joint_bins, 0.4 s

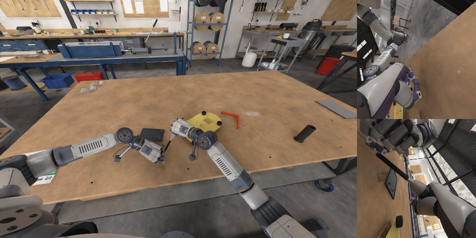R joints 33 10 -46 92 52 -30 -65, 592 135 94, 73 39 -56, -14 88 44, 0, tips 35 64 103, 20 38 67, 5 37 67, -9 33 64, -22 31 61. L joints 34 64 -56 113 106 -49 -109, 438 170 17, 46 -33 -82, 52 85 -5, 0, tips 18 -40 106, 19 -53 108, 6 -45 63, -10 -43 56, -22 -42 51. Torso joints 621. Base. Head 12 42. Camera 132 17 580, 73 15 -67, 20 -98 0

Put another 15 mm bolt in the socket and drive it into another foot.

125 127 127 128 125 129 128 0 128 128 128 128 128 128 128 128 128 128 128 128 128 128 128 130 128 125 127 129 130 126 0 128 128 128 128 128 128 128 128 128 128 128 128 128 128 128 129 128 128 128 128 128
